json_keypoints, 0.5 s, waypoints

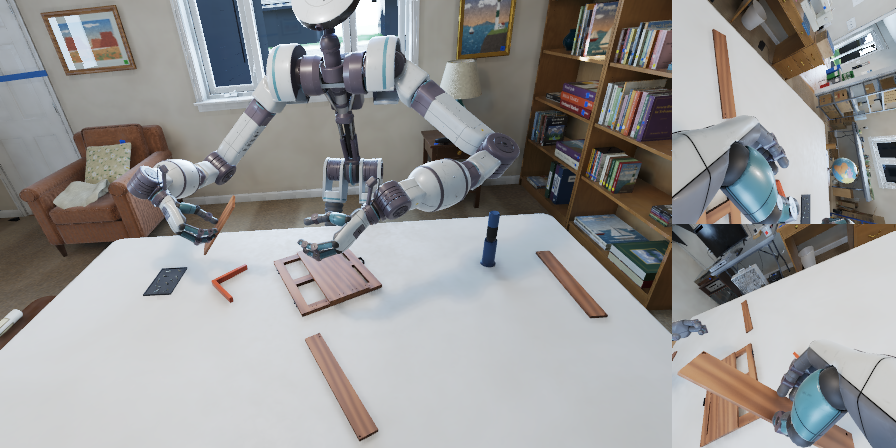R 589 -307 189, -52 68 -51, 83 27 -49, 24, tips 21 39 152, 30 81 153, 6 86 154. L 672 69 243, -3 -100 -6, -82 -1 57, 45, tips 21 -25 153, 30 -91 155, 6 -91 154. Base. Camera 1489 433 760, -83 -28 -49, -28 96 -9
{"right": {"points": [652.0, -389.0, 250.9, 570.9, -313.3, 200.2, 607.4, -301.4, 178.7], "thumb": [21.0, 39.0, 151.8], "index": [30.1, 80.7, 153.3], "middle": [6.2, 86.1, 154.2]}, "left": {"points": [675.5, 189.0, 249.5, 645.8, 68.9, 261.4, 699.1, 69.6, 224.1], "thumb": [21.0, -25.2, 153.4], "index": [29.7, -90.7, 154.6], "middle": [6.0, -90.7, 154.2]}, "base": [0.0, 0.0, 0.000]}

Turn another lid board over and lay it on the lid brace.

{"right": {"points": [663.6, -298.0, 244.4, 609.9, -193.4, 216.5, 633.9, -189.3, 200.8], "thumb": [24.2, 63.6, 142.9], "index": [29.6, 66.2, 148.4], "middle": [6.3, 75.9, 150.9]}, "left": {"points": [673.5, 167.7, 238.8, 646.3, 47.8, 258.1, 700.1, 47.5, 220.5], "thumb": [20.9, -24.6, 153.3], "index": [29.7, -90.9, 154.6], "middle": [6.0, -90.9, 154.2]}}
